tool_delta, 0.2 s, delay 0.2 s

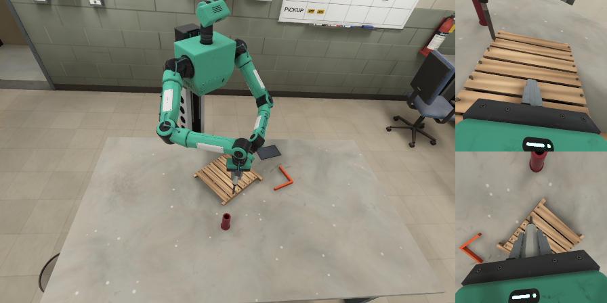R 114 943 714, -1 100 0, -100 -1 -6, 27. L 125 1085 894, -60 56 -57, -69 0 73, 0. Base. Camera 1127, 6 73 68, 100 -8 0

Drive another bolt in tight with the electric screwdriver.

R500499506500500500487 L492501504500498500500 B500500500
